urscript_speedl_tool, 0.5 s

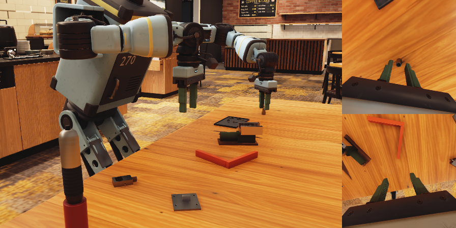R 50 218 990, 0 100 0, -48 0 -88, 58. L 419 332 1490, 0 100 0, -29 0 96, 32. Base. Camera 369, 0 24 97, 100 1 0

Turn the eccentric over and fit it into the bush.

speedl(in_tool([0.000, 0.000, 0.000, 0.00, 0.00, 0.00]), a=5) # right
rq_move(120) # right
speedl(in_tool([0.001, -0.001, 0.013, 0.00, 0.00, 0.00]), a=5) # left
rq_move(180) # left
set_base([0.000, 0.000, 0.000])
